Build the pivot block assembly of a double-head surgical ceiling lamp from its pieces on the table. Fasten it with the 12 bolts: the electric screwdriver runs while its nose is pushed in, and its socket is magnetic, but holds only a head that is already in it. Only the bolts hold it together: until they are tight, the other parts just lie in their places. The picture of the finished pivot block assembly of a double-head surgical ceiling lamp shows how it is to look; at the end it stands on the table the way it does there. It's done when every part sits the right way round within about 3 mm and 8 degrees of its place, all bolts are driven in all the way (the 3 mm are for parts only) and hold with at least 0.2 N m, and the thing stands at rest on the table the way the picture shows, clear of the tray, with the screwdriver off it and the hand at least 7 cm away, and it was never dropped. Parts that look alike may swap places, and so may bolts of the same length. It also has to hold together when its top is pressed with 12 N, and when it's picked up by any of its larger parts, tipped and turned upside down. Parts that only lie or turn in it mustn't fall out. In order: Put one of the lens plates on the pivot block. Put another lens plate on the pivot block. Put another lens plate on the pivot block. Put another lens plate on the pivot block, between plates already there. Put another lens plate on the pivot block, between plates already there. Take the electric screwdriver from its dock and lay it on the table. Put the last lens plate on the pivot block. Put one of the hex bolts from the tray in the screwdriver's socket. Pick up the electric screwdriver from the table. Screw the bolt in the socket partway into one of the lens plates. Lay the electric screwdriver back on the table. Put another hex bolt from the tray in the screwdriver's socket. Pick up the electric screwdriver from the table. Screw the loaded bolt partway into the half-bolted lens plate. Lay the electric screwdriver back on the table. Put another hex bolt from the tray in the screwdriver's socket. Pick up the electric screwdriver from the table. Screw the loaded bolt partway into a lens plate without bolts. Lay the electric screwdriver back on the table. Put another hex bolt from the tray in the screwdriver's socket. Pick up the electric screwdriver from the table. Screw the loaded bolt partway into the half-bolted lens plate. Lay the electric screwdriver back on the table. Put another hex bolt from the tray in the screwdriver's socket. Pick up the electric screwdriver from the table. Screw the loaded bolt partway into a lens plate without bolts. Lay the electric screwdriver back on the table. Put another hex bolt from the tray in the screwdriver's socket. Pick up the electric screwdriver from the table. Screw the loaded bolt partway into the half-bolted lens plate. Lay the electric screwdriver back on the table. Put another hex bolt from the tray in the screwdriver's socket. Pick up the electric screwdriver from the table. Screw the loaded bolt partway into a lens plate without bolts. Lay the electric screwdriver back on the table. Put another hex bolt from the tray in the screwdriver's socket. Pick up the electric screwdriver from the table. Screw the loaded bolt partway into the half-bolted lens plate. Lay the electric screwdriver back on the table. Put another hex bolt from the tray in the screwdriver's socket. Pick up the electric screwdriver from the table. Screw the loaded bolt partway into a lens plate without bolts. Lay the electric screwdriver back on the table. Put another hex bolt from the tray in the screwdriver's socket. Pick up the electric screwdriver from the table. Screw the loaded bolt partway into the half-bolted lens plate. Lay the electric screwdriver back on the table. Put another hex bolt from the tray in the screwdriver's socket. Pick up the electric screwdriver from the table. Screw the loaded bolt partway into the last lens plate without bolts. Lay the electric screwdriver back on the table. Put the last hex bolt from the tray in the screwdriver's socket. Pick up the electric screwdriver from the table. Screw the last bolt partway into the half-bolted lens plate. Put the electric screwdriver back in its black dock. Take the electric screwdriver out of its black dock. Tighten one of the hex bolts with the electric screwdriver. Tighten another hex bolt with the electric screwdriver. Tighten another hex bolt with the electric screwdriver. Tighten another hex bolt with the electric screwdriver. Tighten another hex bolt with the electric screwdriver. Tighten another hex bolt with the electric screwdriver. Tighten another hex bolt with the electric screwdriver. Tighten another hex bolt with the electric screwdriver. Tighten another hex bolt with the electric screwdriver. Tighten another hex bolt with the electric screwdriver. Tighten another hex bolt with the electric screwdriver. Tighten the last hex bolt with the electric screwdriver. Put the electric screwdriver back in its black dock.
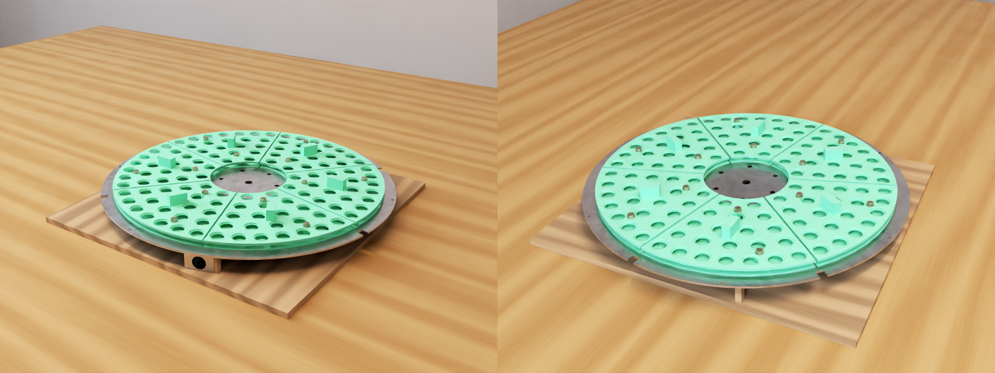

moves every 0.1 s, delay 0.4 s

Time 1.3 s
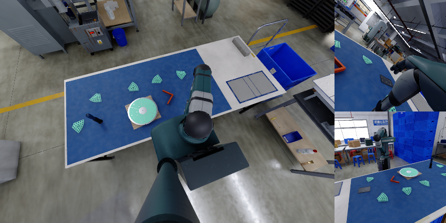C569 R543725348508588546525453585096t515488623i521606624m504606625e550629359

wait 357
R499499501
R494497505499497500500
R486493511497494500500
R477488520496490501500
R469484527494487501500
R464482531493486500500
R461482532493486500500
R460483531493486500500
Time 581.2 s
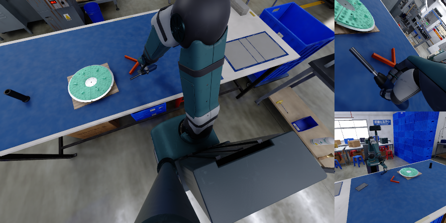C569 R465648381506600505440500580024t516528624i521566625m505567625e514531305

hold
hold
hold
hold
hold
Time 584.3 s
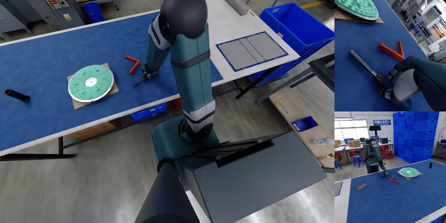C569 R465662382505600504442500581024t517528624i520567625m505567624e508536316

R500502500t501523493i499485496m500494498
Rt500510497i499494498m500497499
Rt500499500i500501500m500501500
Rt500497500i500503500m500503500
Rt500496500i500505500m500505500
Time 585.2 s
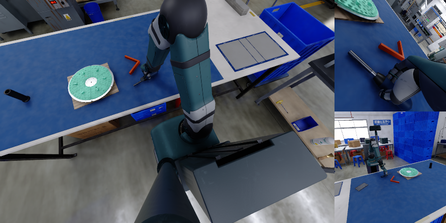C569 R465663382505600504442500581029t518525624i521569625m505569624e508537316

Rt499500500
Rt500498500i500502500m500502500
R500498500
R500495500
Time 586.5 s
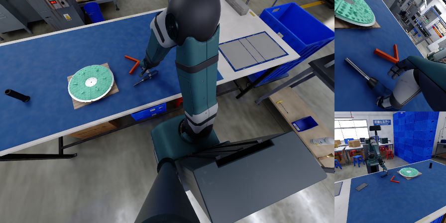C569 R465652381505600504442500581060t515509624i521584625m504584625e511533310

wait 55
Rt499498501i499503501m500497499
Rt500492501i498510501m500480491
Rt500485500i496516500m501466473
Rt500482498i495516498m502465459
Rt500486498i496511498m502479463
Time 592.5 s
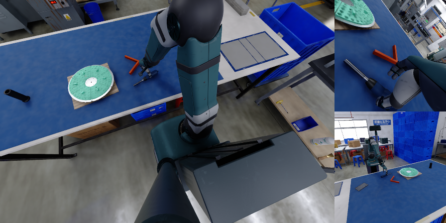C569 R465652381505600503442500581060t515509624i521584625m504584625e512532309

Ri498506498
Rm500497491
Rm500500494
hold
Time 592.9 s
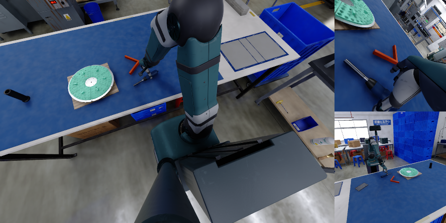C569 R465652381505600503442500581066t515493624i517601625m506547592e512532309

hold
hold
hold
hold
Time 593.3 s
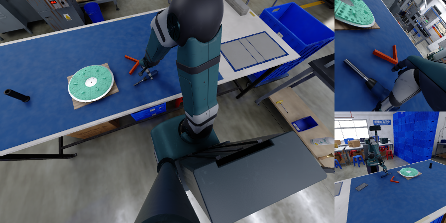C569 R465652381505600503442500581072t515488623i516605623m506543576e512532309

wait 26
R503499504500502500500t500511502i499483500
R509496510499504501500t500512501i499481496
R517495521499508502500t500514501i500483493
R527497532499513502500t500510497i501486484
R535500540499515503500t500510491i501489487
R540501543499516503500t500513483i501490491
R544501542499517503500t500510485i501491498
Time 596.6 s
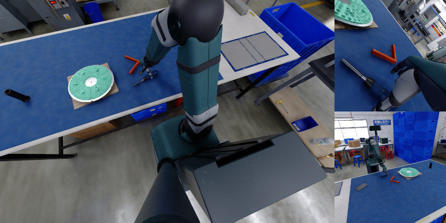C569 R467651383505600503444500583057t515496625i515591624m506544574e513532309

R546501540499516503500t501511490i502488500
R548501539499516503500t501510496i501489500
R550501537500516503500t502510499i501495500
R552501535500516503500t501510499i500496500
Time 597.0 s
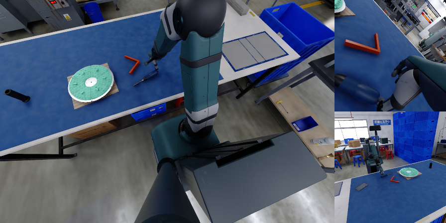C569 R479650398501600500462500593034t516511617i516575608m506544574e516534315

R553501532500515503500i500498500
R554501529500515503500t500504500i500499500
R555501526500515503500t500499499i501495498m500500499
R557501523501515503500t501505497i502490495m500500497
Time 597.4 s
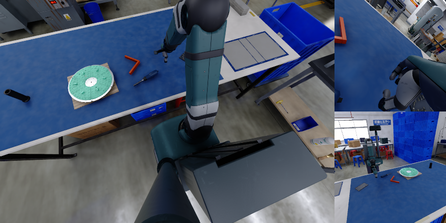C569 R498651414496600499485500599016t517523607i518564608m506544574e521538323

R558500520501514502500t501511494i503485492
R557501517500513502500i502490494m500500497
R553503515500513502500t500499502i498508504m500500502
R544509512501511502500t499495503m500500503
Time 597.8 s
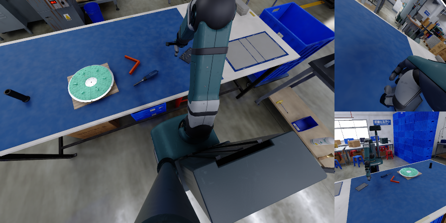C569 R519651426491600500507501600008t517530607i518562608m506544574e528542330

R532517508501507501500t500495504m500500502
R519520504501504500500t500497502m500500502
R509518501m500500501
R502512500
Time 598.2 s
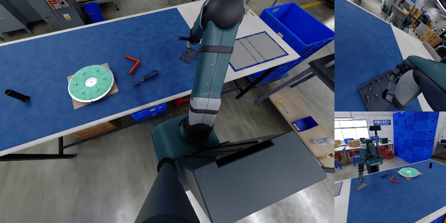C569 R541652433488599502527502596000t518538602i520552603m506544571e536545334

R500505500500500500500
R500501500
hold
hold
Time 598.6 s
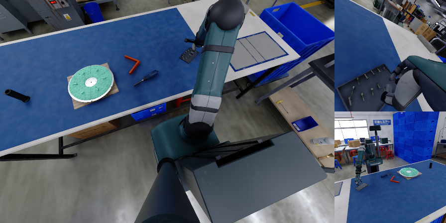C569 R550659436487599504534501594005t518533606i518561608m506544574e540550339

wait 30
R500499500
R500491500
R501482500
R508476503500499498500
R517477507500498496500
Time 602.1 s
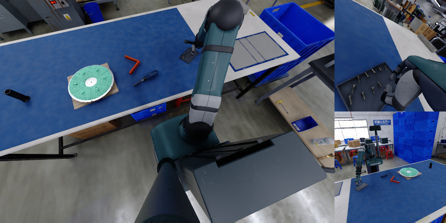C569 R550661436487599504534501594005t518532606i518561608m506544574e540551339

R528483512500497494500
R535492515500496493500
R534498515499496493500
R530499512499497494500
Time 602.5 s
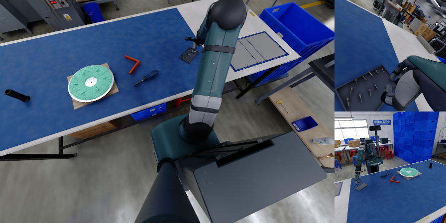C569 R551654436488599504533501594005t518532606i518561608m506544574e540548337

R521501508500498496500
R513505504500499497500
R506505502
hold
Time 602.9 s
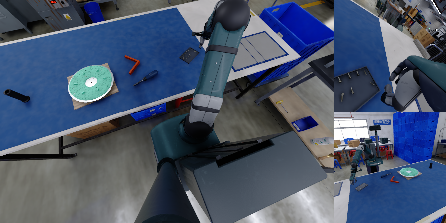C569 R564650441496600502528499596005t518532606i518561608m506544574e544551338

hold
hold
hold
R500500500500500500500
